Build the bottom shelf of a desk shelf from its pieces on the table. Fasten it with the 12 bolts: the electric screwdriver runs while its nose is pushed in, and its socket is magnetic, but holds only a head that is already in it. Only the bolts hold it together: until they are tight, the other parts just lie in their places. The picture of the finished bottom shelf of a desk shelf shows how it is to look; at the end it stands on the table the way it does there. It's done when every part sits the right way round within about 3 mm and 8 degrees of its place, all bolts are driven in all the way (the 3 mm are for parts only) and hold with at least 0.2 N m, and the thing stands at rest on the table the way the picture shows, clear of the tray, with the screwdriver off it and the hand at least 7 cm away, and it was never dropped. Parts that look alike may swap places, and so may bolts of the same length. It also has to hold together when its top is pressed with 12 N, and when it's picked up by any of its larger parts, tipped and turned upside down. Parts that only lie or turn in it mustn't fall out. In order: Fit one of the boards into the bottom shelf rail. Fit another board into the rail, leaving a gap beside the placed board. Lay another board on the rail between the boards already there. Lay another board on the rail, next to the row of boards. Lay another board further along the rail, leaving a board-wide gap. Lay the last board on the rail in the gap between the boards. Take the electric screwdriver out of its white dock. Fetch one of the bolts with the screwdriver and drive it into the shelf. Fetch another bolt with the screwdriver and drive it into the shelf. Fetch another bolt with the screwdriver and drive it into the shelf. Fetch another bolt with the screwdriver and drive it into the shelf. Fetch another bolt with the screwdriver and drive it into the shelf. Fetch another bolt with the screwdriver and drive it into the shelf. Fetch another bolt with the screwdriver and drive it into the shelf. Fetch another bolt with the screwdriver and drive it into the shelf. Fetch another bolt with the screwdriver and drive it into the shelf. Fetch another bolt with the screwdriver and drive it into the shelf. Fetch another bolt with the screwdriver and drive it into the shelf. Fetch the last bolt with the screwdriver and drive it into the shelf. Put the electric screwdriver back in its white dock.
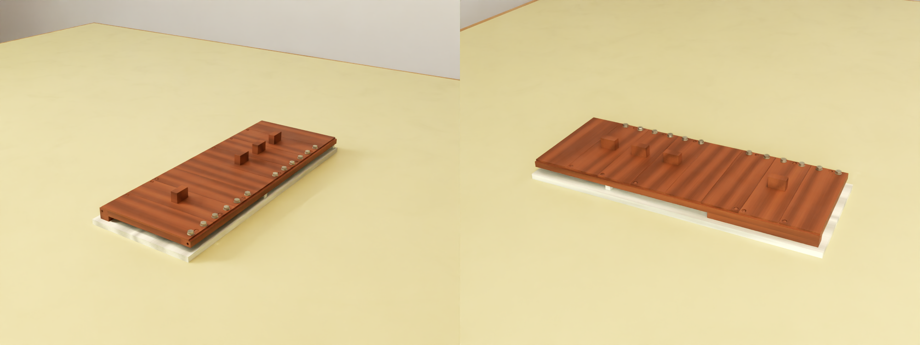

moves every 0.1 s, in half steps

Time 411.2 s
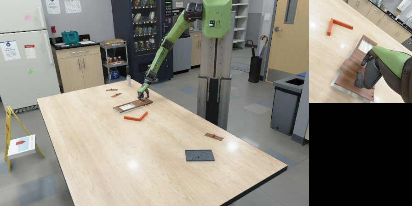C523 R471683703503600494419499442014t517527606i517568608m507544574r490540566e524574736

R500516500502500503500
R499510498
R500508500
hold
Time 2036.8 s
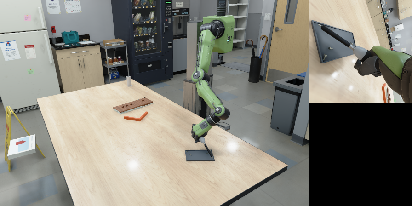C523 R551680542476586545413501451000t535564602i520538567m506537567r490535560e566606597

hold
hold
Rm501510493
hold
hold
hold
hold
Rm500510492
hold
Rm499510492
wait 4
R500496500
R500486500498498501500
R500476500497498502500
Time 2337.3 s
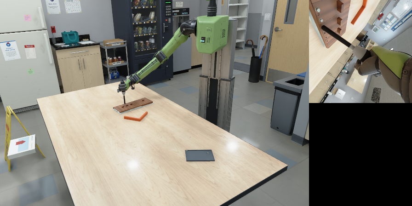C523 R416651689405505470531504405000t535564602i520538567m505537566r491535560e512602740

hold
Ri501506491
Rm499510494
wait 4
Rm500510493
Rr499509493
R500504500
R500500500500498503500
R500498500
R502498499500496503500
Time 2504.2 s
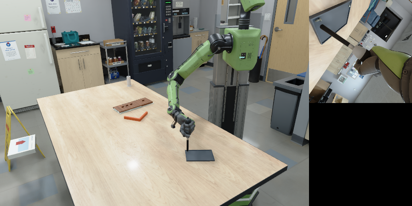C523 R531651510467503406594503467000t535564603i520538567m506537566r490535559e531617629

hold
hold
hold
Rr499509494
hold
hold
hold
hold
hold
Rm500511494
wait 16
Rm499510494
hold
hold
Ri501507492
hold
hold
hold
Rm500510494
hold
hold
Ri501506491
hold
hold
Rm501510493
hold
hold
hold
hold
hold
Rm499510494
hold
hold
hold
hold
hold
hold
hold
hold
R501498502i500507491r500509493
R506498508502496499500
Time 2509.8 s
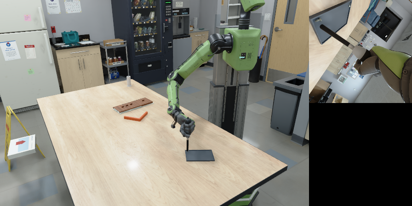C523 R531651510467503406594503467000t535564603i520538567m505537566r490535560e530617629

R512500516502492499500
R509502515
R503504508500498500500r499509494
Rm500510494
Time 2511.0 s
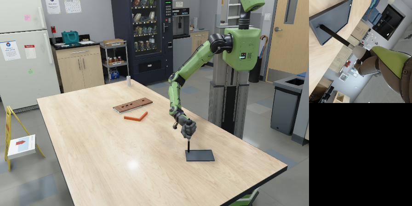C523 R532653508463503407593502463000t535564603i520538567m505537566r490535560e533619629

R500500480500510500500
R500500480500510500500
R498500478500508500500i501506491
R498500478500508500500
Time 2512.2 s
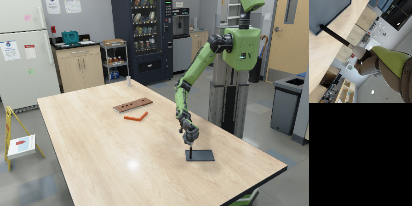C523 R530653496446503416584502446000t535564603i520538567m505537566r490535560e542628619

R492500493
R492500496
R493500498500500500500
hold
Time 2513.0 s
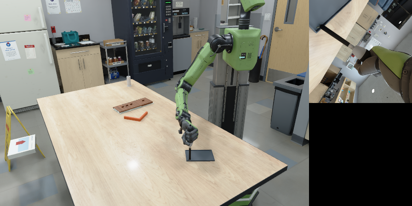C523 R529653495445503416584502445000t535564603i520538567m505537566r490535560e542628618

R500492500
R500490500
Rm500510494
R498494494500502500500
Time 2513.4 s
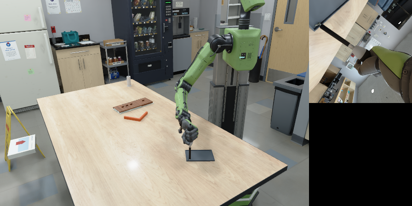C523 R529651494446503416584502446000t535564603i520538567m506537566r490535559e542627618

R492496486500504500500m499510494
R491496489502504499500
hold
hold
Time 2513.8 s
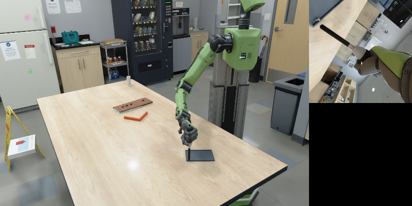C523 R527651492444503417583502444000t535564603i520538567m505537566r490535559e542627616

hold
Rr499509494
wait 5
Rr500509494
hold
hold
hold
hold
Rr499509494
Ri500507492
hold
hold
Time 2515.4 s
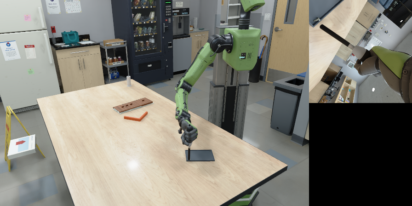C523 R527651492444503417583502444000t535564603i520538567m505537566r490536560e542627616

hold
Rm500510494
hold
hold
Ri501506491
hold
hold
hold
hold
Rm500510493
hold
hold
hold
hold
hold
hold
hold
hold
Rr499509493
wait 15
Rr499509494
hold
Rm500511494
hold
hold
hold
hold
hold
hold
hold
hold
hold
hold
hold
Rm500510493
hold
hold
hold
hold
hold
hold
hold
Rm499510494
hold
hold
hold
hold
hold
Rr500509493
Rm500510494
hold
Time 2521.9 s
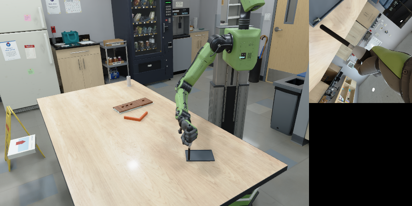C523 R527651492444503417583502444000t535564603i520538567m505537566r491535560e542627616

hold
hold
hold
Rm500510493
hold
hold
hold
Rr499509494
hold
hold
hold
hold
hold
Rm500511494
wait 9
R501496502
R503490500
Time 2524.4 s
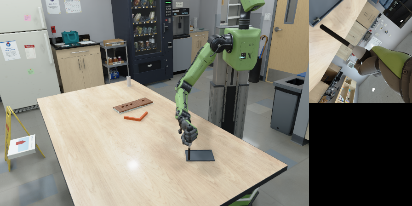C523 R527651492444503417583503444000t535564603i520538567m505537566r491535560e542627616

R503484500501498502500
R503484500501500507500m500510493r499509493
R506488501504500515500
R508490501506502524500
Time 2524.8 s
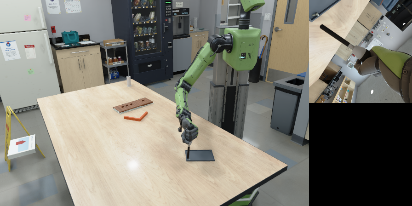C523 R528648492443499418582510444000t535564603i520538567m506537566r490535559e541627616

R511488501506502531500
R512490503509502534500
R514492505510502533500
R515494506512502531500
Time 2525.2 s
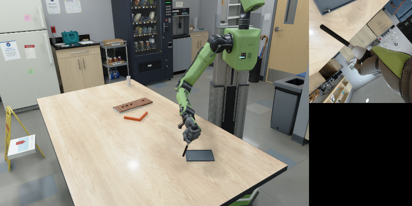C523 R530646492443491418577530443000t535564603i520538567m506537566r490535559e542628617

R513498507512502531500r499509494
R513502510512500531500
R513504510513500530500
R514508512515500529500
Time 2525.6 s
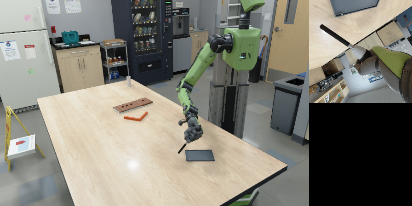C523 R533646494445484418565553446000t535564603i520538567m506537566r490535560e544629618

R517510512516500531500
R518516516518500529500
R519520518519500528500
R519526521521498527500
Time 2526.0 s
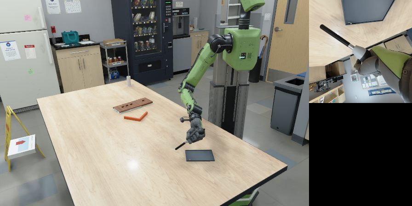C523 R537650496449483415551573455000t535564603i520538567m506537566r490535560e547631619

R520528520521498524500
R518528519520498520500m500511494
R515522516515498513500
hold
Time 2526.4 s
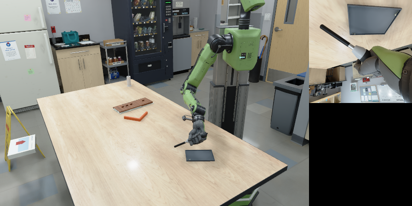C523 R540655499452486413542583464000t535564603i520538567m506537566r490535560e551634621

R504504505504500502500
R502500503
hold
hold
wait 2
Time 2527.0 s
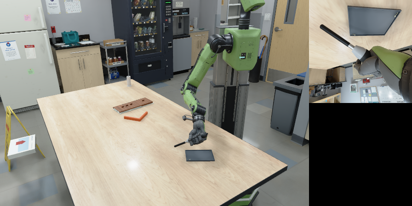C523 R540656499452487413541584465000t535564603i520538567m506537566r490535560e552634621

R507500499 B500500507
R523500490500498500500 B500500523
R552500475498494501500m500510493 B500500542
R573500466497492502500 B500500552
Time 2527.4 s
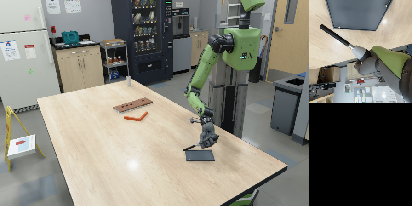C523 R553656492459486410543584467000t535564603i520538567m506537566r490535560e558636614

R568500473500494503500 B500500552
R532500493 B500500540
R484500512502502499500 B500500521
R441500525503504498500
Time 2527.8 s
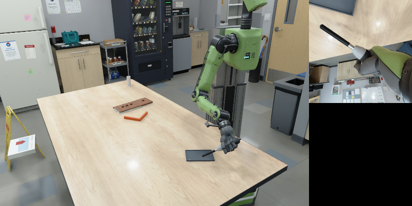C523 R577656481471485405547584473000t535564603i520538567m506537566r490535560e567638603

R429500530503506498500
R446498522503504498500
R473496511
hold
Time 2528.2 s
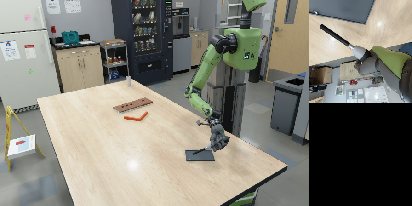C523 R566656485469487406547584472000t535564603i520538567m506537566r490535560e557634607

R500498503
hold
hold
R501500502
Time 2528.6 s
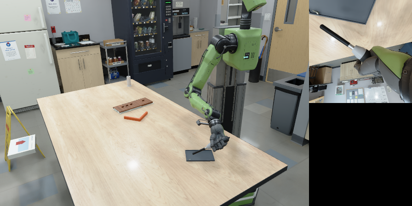C523 R566656485469487406547584472000t535564603i520538567m506537566r490535560e556634607

hold
R501498502
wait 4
R501506502
R501514502501498502500m499510494
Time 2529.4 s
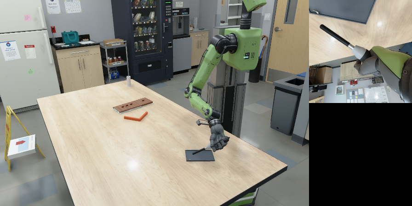C523 R566656485468486406547584472000t535564603i520538567m506537566r490535560e556634607

R502522503
R504528505503500498500
R505524506
hold
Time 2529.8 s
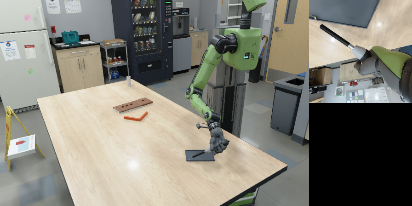C523 R566661485469487406547584473000t535564603i520538567m505537566r490535560e558635607

hold
Rm500510494
hold
Rr500509493
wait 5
Rm500510494
hold
hold
hold
Rr499509494
hold
hold
hold
hold
Rm501510493
hold
hold
hold
hold
Rm499510493
hold
Rr499509493
hold
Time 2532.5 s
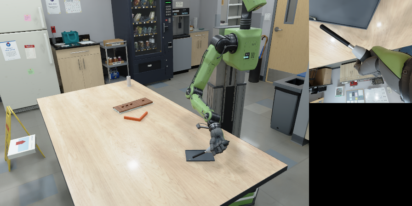C523 R566662485469487406547584473000t535564603i520538567m505537566r490535559e559635607

Rm500510494
hold
hold
hold
hold
hold
Rr499509494
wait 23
R500504503503500500500
R500512503
R500516503503500500500
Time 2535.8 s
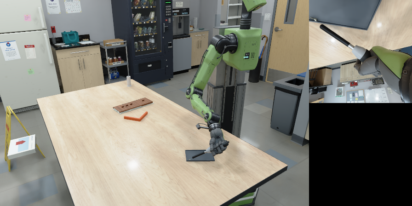C523 R566663485468488406547584473000t535564603i520538567m505537566r490535560e559635607

R501516504
R501512504
R501508504
R499506506
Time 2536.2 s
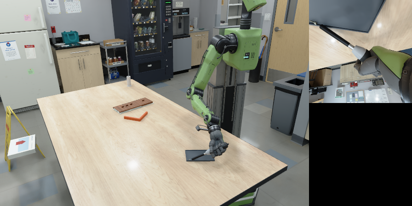C523 R565665485469488406547585474000t535564603i520538567m505537566r490536560e560635607

R498506504
R497506502
R498502501
hold
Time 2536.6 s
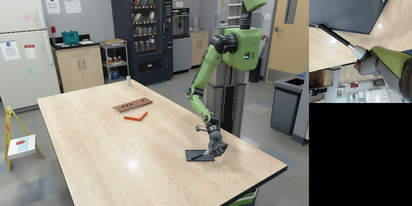C523 R565666486468489406546585474000t535564603i520538567m505537566r490536560e560635607

hold
R502498503
Rr500509493
hold
hold
hold
hold
hold
Rm500510493
hold
hold
hold
Rr499508493
hold
hold
hold
hold
hold
hold
hold
hold
hold
hold
Rm500511494
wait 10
Ri500507492
hold
hold
Ri501507492
hold
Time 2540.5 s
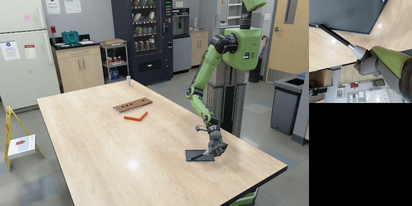C523 R564666486468489406546585474000t535564603i520538567m505537566r490535560e559635607

hold
hold
hold
Rm499510493
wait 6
Rm500510494
hold
hold
hold
hold
Rr500509493
Ri501507492
Rm501510494
hold
hold
hold
hold
hold
R502498503
R501494504499498498500m499510494
R498494504
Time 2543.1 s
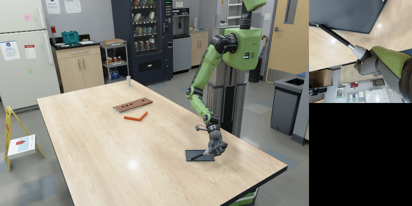C523 R564665486468488406547585474000t535564603i520538567m506537566r491536560e559635607

R495496504
Rm500510493
R498500504
R498500504500498500500
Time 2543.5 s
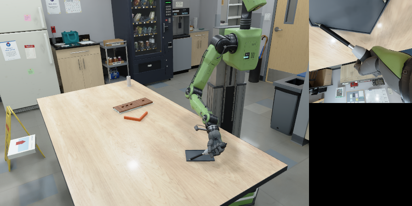C523 R563665486468488406547584474000t535564603i520538567m506537566r491535560e558635607

R498498504r499508493
R498498504
R498500504
R498500504
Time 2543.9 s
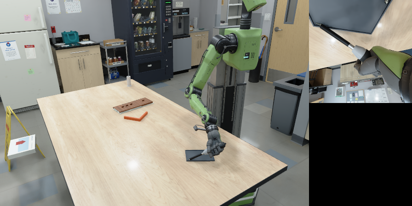C523 R563665486469488406547584473000t535564603i520538567m506537566r490535560e557634608

R498500504
hold
R498500504
R497500502
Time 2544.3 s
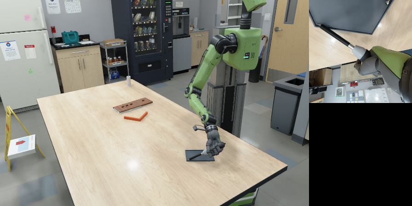C523 R562665486469487406547584473000t535564603i520538567m506537566r490535560e557634608

R497498502
R498498504
R501500504
R502502503i501506491
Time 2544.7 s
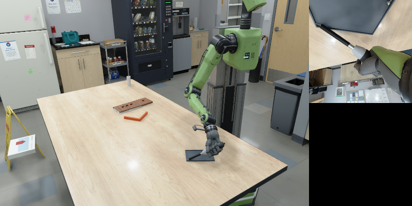C523 R561665487469487406547584473000t535564603i520538567m506537566r490535559e556634608

R501504502
R501504502
hold
hold
R501500502r499509493
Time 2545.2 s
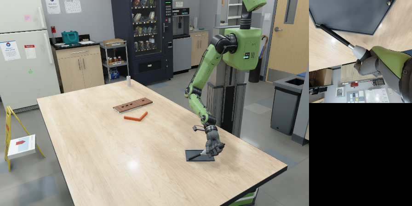C523 R561666486468488406546584473000t535564603i520538567m506537566r490535559e557634607

R500500503
hold
Ri500507492
R500498503500498500500m500511494
R498498504
hold
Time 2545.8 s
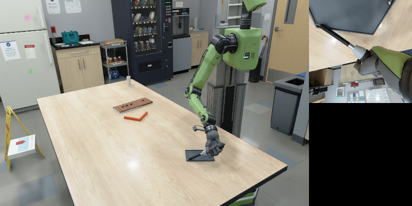C523 R561666486468488406547584473000t535564603i520538567m506537566r490535560e556634607

R499498506500498500500
R501498507
R501496507
hold
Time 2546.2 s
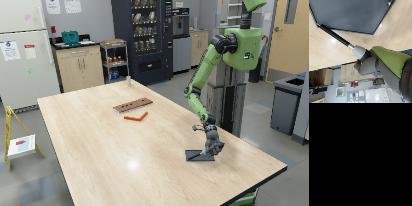C523 R561665487468488406547584473000t535564603i520538567m506537566r490535560e556633608

hold
R501498504i501506491
hold
R500498503
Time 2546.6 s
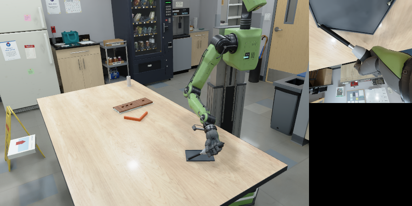C523 R561665487468487406547584473000t535564603i520538567m506537566r490535560e555633608

hold
R502500503
R505500504m499510493
R507500502
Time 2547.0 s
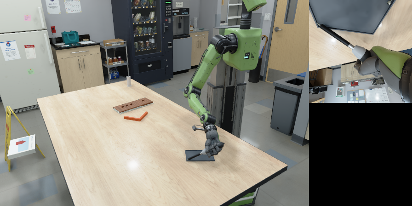C523 R561665486468488406547584473000t535564603i520538567m505537566r490535560e556633608

R510496503
R510496503
R510494503
R508494501r499509494
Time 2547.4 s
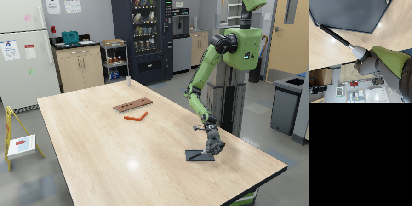C523 R562664486469487406547584473000t535564603i520538567m505537566r490535559e556634608

R507492502
R507492502
Rm500510494
hold
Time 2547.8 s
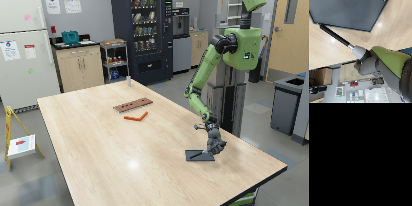C523 R563663486469487406547584473000t535564603i520538567m505537566r490536560e557634608

hold
hold
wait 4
Rm501510493r500509493
hold
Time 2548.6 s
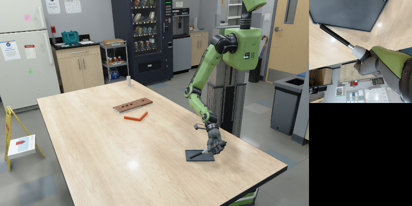C523 R563663486469487406547584473000t535564603i520538567m506537566r491535560e557634608

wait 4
Rm499510494
hold
hold
hold
Rr499509494
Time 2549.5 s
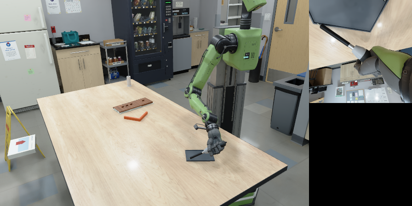C523 R563663486469487406547584473000t535564603i520538567m505537566r491535560e557634608

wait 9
Rm500510493
hold
hold
hold
Rr499509493
hold
hold
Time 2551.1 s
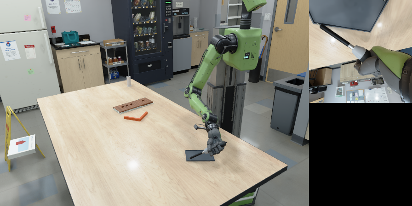C523 R563663486469487406547584473000t535564603i520538567m505537566r490535560e557634607

hold
Ri500506491
hold
hold
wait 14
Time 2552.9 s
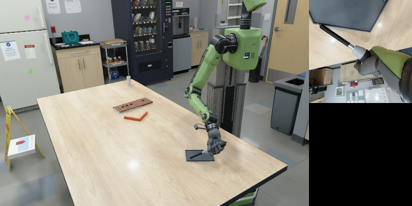C523 R563663486469487406547584473000t535564603i520538567m505537566r490535560e557634608

Ri501506491
hold
hold
Rm500510494
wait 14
R502494503
